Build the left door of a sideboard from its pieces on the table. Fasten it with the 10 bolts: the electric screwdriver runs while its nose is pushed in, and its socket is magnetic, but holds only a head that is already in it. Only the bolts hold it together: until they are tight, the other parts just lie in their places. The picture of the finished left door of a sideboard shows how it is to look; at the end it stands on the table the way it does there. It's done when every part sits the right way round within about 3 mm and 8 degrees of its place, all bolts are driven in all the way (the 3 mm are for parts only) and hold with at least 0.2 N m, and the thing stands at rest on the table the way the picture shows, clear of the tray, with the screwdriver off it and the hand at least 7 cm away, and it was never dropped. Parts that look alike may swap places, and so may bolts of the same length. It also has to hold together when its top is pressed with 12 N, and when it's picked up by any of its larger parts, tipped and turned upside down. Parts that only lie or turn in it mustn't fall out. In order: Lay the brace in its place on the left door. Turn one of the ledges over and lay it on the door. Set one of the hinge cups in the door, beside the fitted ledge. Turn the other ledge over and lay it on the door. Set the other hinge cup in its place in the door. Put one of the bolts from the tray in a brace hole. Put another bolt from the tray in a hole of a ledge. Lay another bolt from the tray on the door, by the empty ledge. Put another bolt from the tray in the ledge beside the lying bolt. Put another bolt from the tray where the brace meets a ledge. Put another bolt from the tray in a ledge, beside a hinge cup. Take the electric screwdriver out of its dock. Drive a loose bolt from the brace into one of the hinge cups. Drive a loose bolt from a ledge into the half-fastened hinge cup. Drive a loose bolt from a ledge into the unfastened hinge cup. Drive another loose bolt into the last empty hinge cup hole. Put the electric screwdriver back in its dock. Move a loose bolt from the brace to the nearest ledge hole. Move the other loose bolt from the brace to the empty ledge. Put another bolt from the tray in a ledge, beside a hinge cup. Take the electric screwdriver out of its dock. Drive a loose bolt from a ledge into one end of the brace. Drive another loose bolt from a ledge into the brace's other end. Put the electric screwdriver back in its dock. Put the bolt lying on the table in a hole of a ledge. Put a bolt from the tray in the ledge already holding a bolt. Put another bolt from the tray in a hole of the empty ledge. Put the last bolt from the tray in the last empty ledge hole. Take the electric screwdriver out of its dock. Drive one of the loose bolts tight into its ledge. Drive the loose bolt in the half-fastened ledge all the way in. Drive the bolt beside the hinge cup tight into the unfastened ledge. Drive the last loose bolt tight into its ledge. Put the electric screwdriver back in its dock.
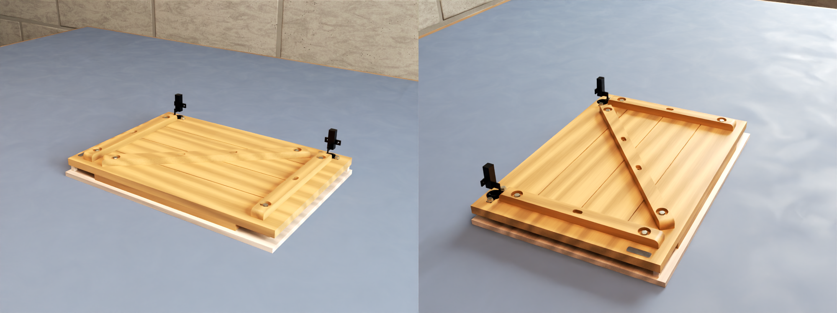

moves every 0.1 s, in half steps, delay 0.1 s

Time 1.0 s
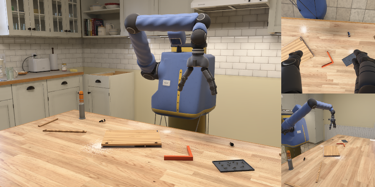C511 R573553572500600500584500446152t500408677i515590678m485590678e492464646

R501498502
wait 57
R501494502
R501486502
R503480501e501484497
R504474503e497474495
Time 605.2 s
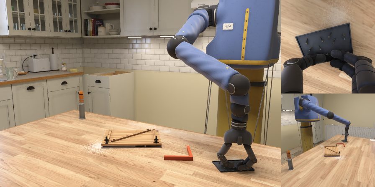C511 R601625499500600500598500481012t500482659i515516660m485517660e551498586

hold
hold
hold
R501498502
hold
R501498502m500501501
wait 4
Rm500500499
Rm500500499
hold
hold
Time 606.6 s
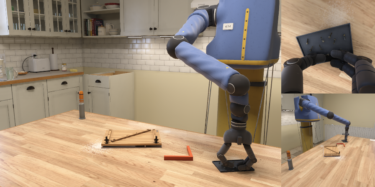C511 R600625499500600500598500481012t500482659i515516660m485517660e550498586

hold
Rm500499500
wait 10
R502496499
hold
hold
hold
R503498501
hold
hold
hold
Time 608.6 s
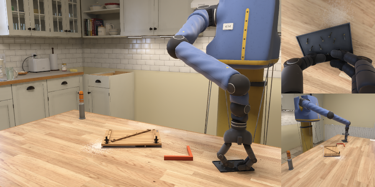C511 R600625499500600500598500481012t500482659i515516660m485516660e551498586

hold
hold
hold
hold
hold
hold
hold
hold
hold
hold
hold
R503498501
R503500501
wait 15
Rt500504500i500496500m500496500
Rt500505500i500495500
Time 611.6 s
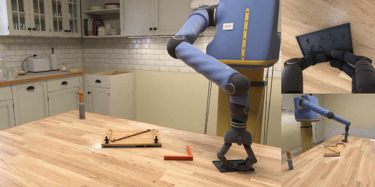C511 R600625498500600500598500481011t500482659i515516660m485516660e551498586

Ri500495500m500495500
Rt500504500i500495500m500495500
Rt500504500i500495500m500495500
Rm500495500
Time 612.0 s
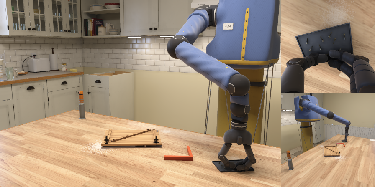C511 R600625498500600500598500481001t500487658i515511660m485511660e551498586

Rt500499500i500499499m500501500
Rt500499499i500499498m500500499
Rt500501498i500498498m500500499
Rt500503499i500497499m500497499
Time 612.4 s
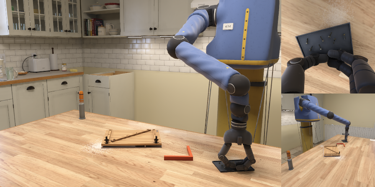C511 R600625498500600500598500481000t500489658i515508659m485509659e551498586

hold
hold
Ri500496498
hold
R503494501i500497498
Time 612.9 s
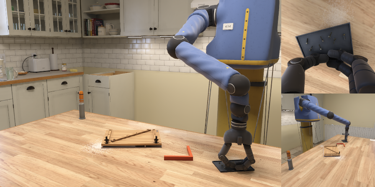C511 R600625499500600500598500481000t500490658i515508660m485506659e551498586

R503488501t500501500i500497499m500501501
R503484501
R504482503
R504486503
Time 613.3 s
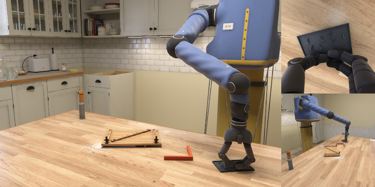C511 R600623498500600500598500481000t500490658i515508660m485506659e550498586

hold
hold
hold
hold
hold
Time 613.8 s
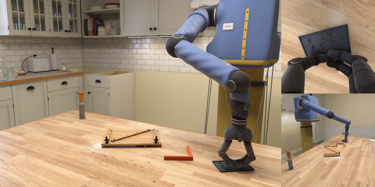C511 R601622499500600500598500481000t500490659i515508660m485507659e550497586

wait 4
R501494502
R497484508
R492476515500496500500
R483478524500486500500
R474486533500474500500
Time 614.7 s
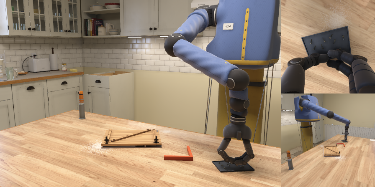C511 R600619500500600500598500482000t500490659i515508660m485507659e547496587

R463492543502458499500
R454494551502444499500
R444492563500438500500
R438490570501436502500e428464540
